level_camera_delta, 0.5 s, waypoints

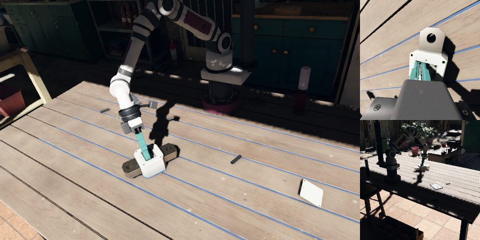R -196 583 619, 18 93 -33, -43 38 82, 5. Camera 650, -8 59 80, 99 14 0

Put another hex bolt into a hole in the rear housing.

R502500501500500500498
